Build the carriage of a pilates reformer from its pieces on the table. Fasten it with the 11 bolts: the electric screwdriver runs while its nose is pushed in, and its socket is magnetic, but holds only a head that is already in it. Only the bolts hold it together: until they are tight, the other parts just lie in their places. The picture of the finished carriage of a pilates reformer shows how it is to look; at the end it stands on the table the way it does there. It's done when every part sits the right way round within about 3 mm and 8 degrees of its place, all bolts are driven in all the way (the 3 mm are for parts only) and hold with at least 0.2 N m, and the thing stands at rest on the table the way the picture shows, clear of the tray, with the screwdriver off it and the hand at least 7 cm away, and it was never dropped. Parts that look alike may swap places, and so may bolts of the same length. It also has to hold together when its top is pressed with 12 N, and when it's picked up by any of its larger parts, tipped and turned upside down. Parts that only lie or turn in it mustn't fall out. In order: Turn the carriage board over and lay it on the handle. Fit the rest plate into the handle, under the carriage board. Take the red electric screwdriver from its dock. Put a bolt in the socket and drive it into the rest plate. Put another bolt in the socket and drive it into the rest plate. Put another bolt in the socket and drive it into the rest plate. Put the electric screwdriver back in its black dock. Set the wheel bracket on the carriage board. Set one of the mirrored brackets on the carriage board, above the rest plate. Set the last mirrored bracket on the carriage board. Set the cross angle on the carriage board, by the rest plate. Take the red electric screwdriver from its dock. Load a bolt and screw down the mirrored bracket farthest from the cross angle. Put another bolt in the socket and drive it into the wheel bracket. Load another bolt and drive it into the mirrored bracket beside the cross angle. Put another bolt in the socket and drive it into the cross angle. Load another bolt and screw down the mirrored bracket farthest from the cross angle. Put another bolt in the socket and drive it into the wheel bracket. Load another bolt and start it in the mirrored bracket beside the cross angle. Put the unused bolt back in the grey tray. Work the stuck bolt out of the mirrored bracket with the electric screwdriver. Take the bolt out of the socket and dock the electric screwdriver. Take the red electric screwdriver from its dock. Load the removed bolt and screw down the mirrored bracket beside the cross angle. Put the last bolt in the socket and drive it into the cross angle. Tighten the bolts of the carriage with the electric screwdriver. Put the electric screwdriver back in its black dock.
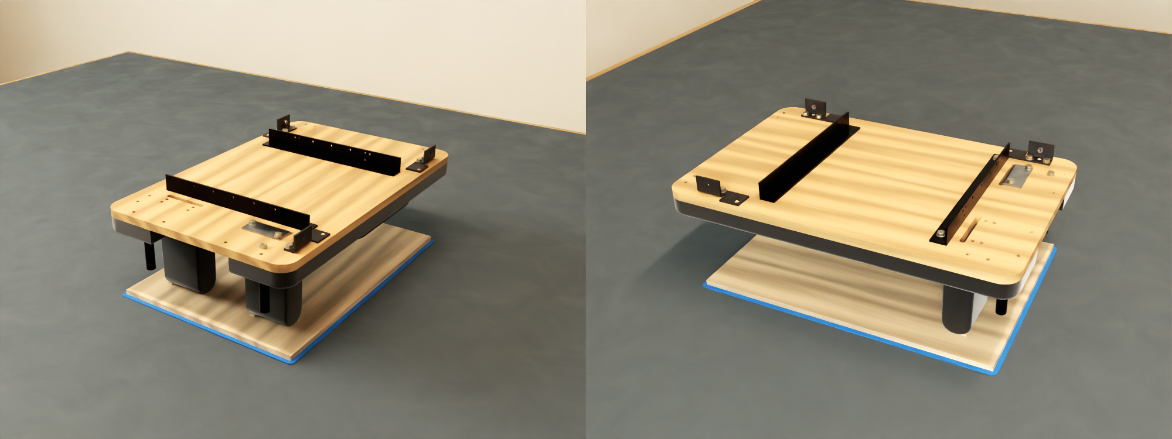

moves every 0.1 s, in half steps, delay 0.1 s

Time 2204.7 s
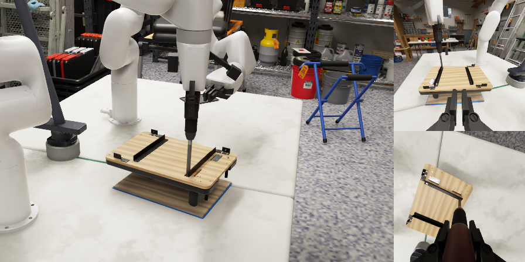C524 R499585471501600501500501400033e393513469 L513603548451518415413499550008e468518606

hold
hold
hold
hold
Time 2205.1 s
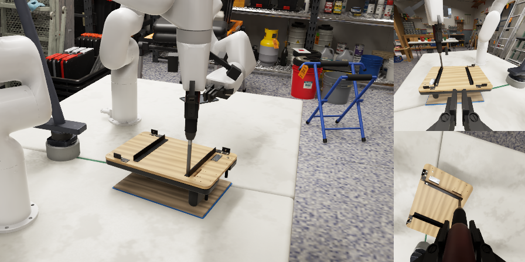C524 R499585471501600501500501400033e393513469 L513603548451518415413499550008e468518606

hold
hold
hold
hold
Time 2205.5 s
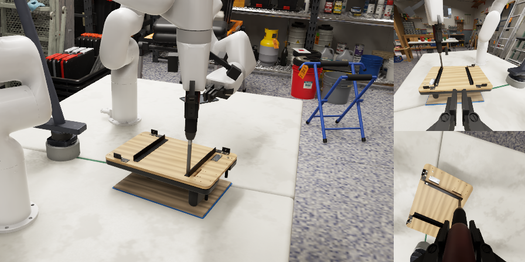C524 R499585471501600501500501400033e393513469 L513603548451518415413499550008e468518606

hold
hold
hold
hold
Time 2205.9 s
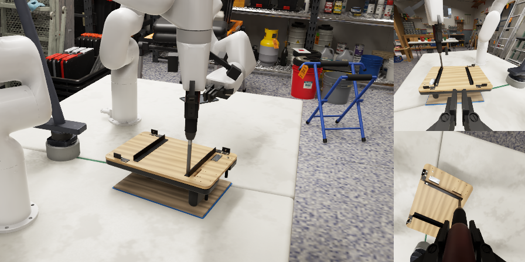C524 R499585471501600501500501400033e393513469 L513603548451518415413499550008e468518606

hold
hold
hold
hold
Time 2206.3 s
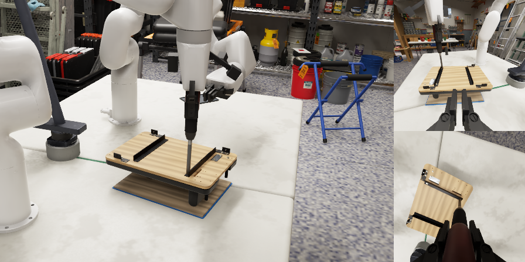C524 R499585471501600501500501400033e393513469 L513603548451518415413499550008e468518606

hold
hold
hold
hold
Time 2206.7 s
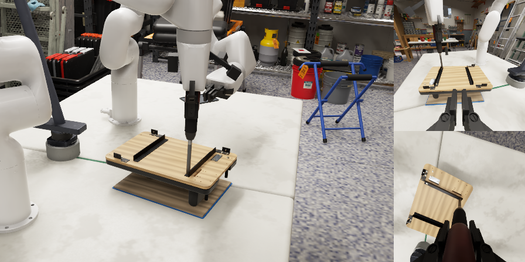C524 R499585471501600501500501400033e393513469 L513603548451518415413499550008e468518606

hold
hold
hold
hold
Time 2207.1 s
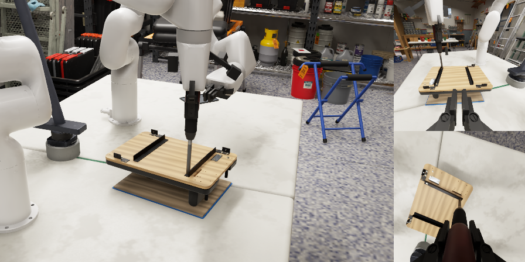C524 R499585471501600501500501400033e393513469 L513603548451518415413499550008e468518606

hold
R500496500
R500492500
R500490500
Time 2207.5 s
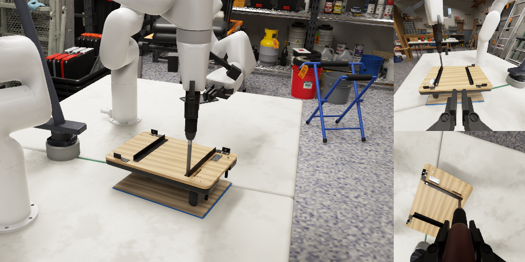C524 R499585471501600501500501400033e393513469 L513603548451518415413499550008e468518606

R498486499
R498484499
R500486500
R500492500
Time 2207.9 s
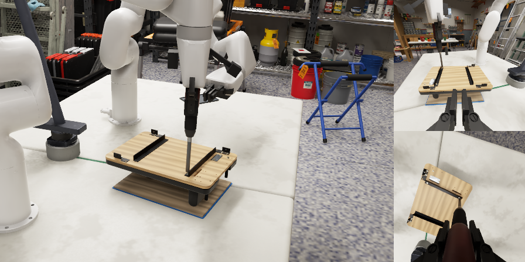C524 R499583471500600500500500400033e393513469 L513603548451518415413499550008e468518606

R501492498
hold
hold
hold
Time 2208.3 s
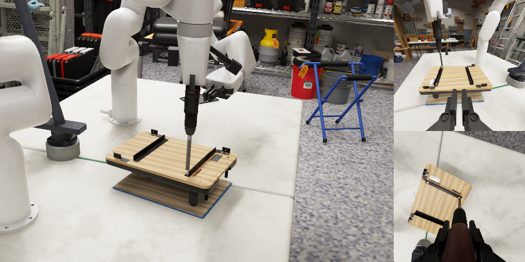C524 R499582471500600501500501400033e393513469 L513603548451518415413499550008e468518606

hold
hold
hold
hold
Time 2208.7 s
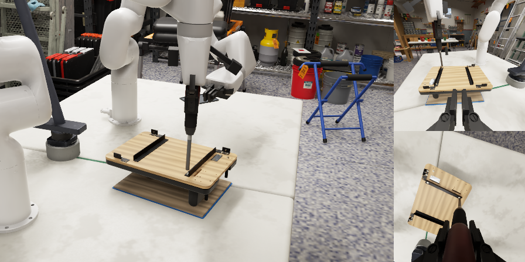C524 R499582471500600501500501400033e393513469 L513603548451518415413499550008e468518606

hold
hold
hold
hold
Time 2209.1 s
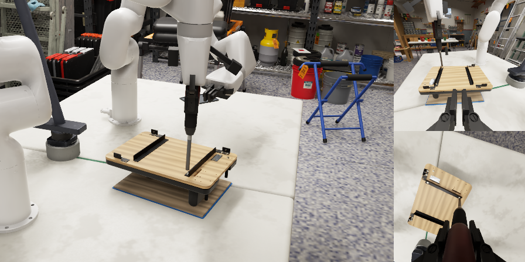C524 R499582471500600501500501400033e393513469 L513603548451518415413499550008e468518606

hold
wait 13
R499496502
R496490502
R487484506
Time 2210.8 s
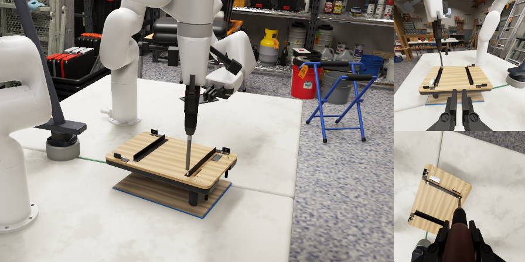C524 R499582471500600501500501400033e392513469 L513603548451518415413499550008e468518606

R472480512
R454482520
R436482528
R423488534500500500500
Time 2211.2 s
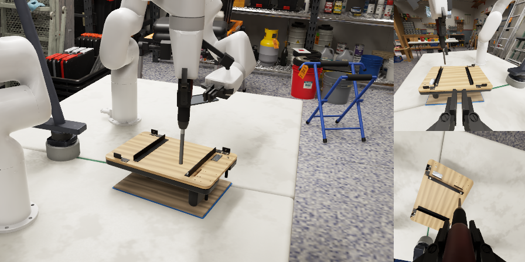C524 R492578474501600501500501400033e383516475 L513603548451518415413499550008e468518606

R412490537e413540545
R405492538500500500500
R404492540
R410496536500500500500
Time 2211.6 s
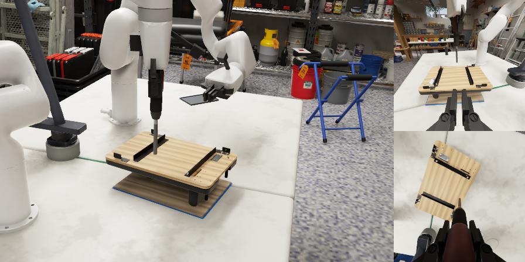C524 R473576482502600500500500400033e363526482 L513603548451518415413499550008e468518606

R424502533
R440508525
R456514516e463530504
R473514510
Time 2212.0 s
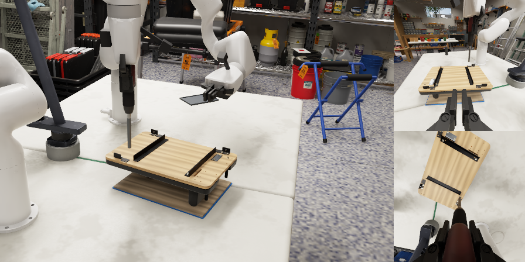C524 R458577488502600501500501400033e351534482 L513603548451518415413499550008e468518606

R488514505
R497510501
R498504499
hold
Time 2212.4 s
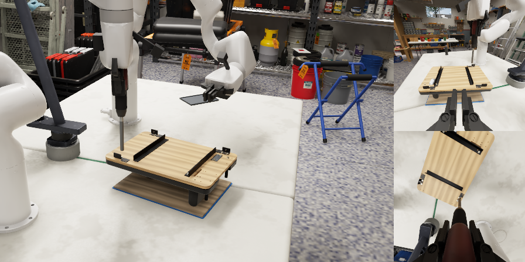C524 R455580489502600501500501400033e350535482 L513603548451518415413499550008e468518606

hold
hold
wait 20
R500500500
R499504502
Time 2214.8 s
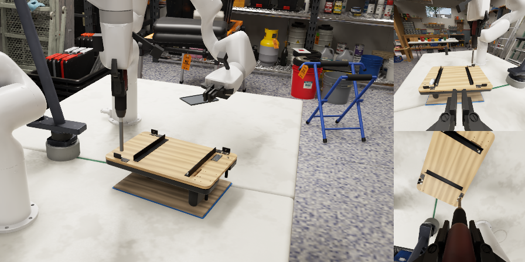C524 R455580489502600501500501400033e350535482 L513603548451518415413499550008e468518606

R498508503
R498510503
R498512503
R499512502
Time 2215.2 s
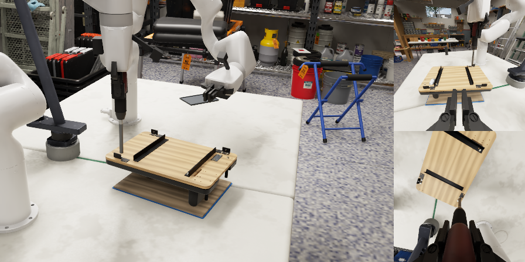C524 R455583489502600501500501400033e349536482 L513603548451518415413499550008e468518606

R499510502501500498500
R499506502
R500504500
R500504500
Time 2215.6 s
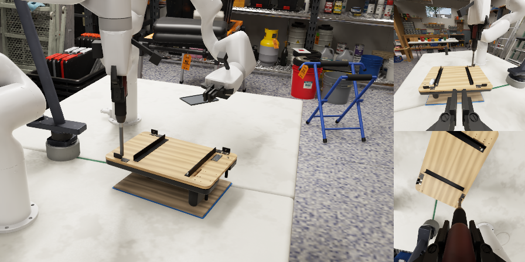C524 R455584489502600501500501400033e348537482 L513603548451518415413499550008e468518606

R500504500
hold
hold
hold
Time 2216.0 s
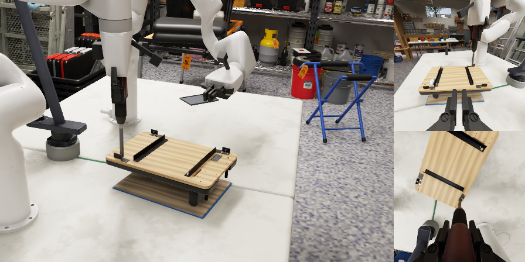C524 R455585489502600501500501400033e348537482 L513603548451518415413499550008e468518606

hold
hold
hold
hold
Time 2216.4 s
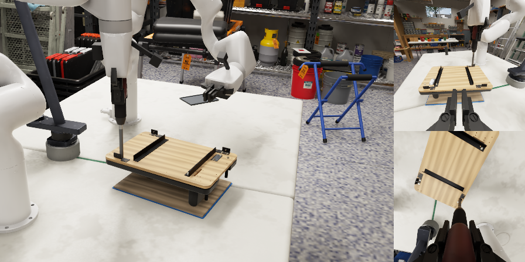C524 R455585489502600501500501400033e348537482 L513603548451518415413499550008e468518606

hold
hold
hold
hold
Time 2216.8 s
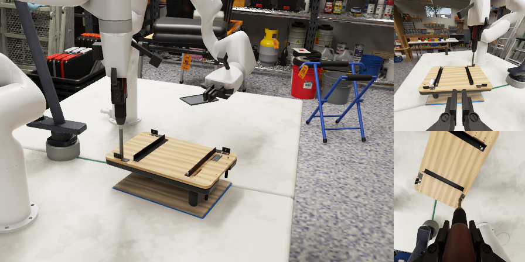C524 R455585489502600501500501400033e348537482 L513603548451518415413499550008e468518606

hold
hold
hold
hold
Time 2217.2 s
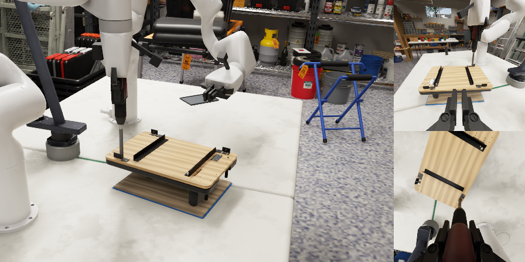C524 R455585489502600501500501400033e348537482 L513603548451518415413499550008e468518606

hold
hold
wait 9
R500500500
R500502500
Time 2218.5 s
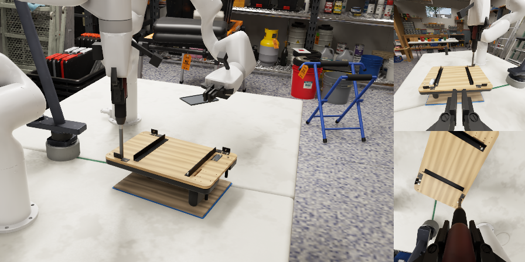C524 R455585489502600501500501400033e348537482 L513603548451518415413499550008e468518606

R498506499
R498508499
R500512500
R500512500
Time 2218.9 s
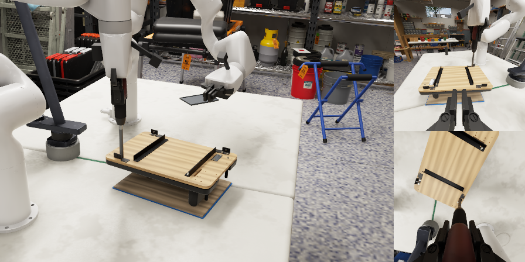C524 R455586489502600501500501400033e348537482 L513603548451518415413499550008e468518606

R500512500
hold
hold
hold
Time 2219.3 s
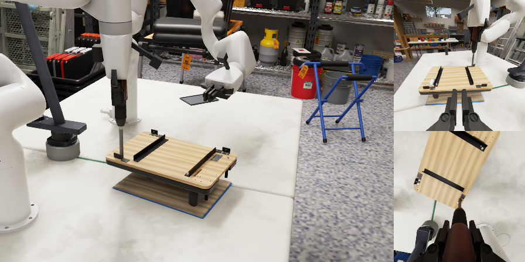C524 R455586489502600501500501400033e348537482 L513603548451518415413499550008e468518606

hold
R500510500
hold
hold
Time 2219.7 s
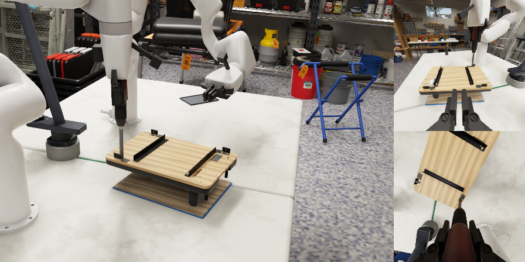C524 R455587490502600500500500400033e348537482 L513603548451518415413499550008e468518606

R497510501
hold
hold
hold
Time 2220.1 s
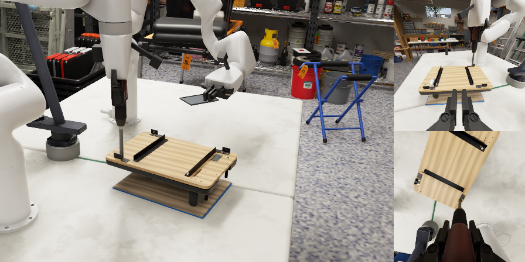C524 R455587490503600500500500400033e348537482 L513603548451518415413499550008e468518606

R498504499
R497498498
R498496499
R498496499
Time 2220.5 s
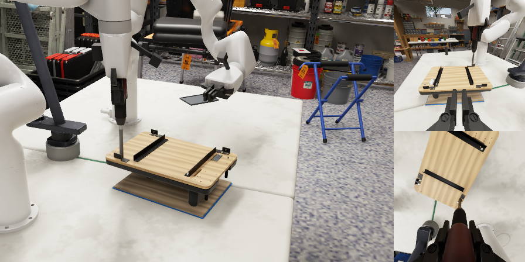C524 R454586489503600501500501400033e347537482 L513603548451518415413499550008e468518606

R500496500
hold
hold
hold
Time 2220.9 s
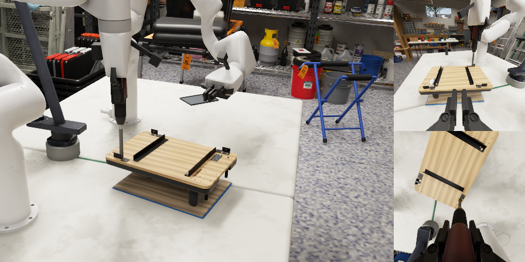C524 R454585489503600501500501400033e348537482 L513603548451518415413499550008e468518606

hold
hold
hold
hold
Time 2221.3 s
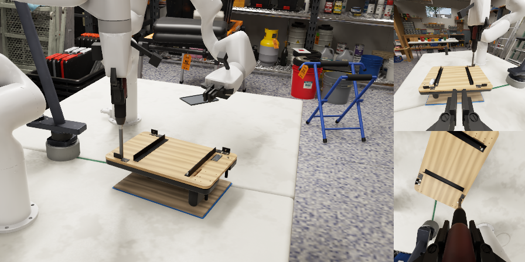C524 R454585489503600501500501400033e348537482 L513603548451518415413499550008e468518606

hold
hold
hold
hold
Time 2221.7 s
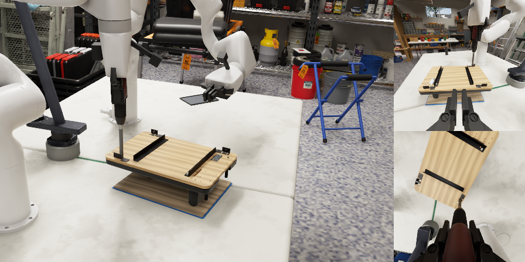C524 R454585489503600501500501400033e348537482 L513603548451518415413499550008e468518606

hold
hold
hold
hold
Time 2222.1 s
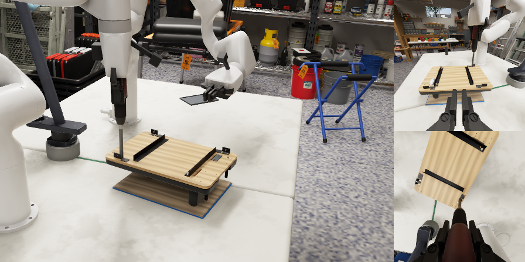C524 R454585489503600501500501400033e348537482 L513603548451518415413499550008e468518606

hold
hold
hold
hold
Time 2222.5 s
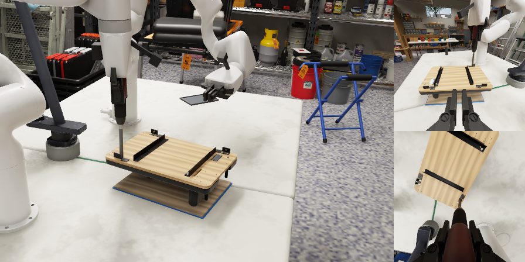C524 R454585489503600501500501400033e348537482 L513603548451518415413499550008e468518606

hold
hold
hold
hold
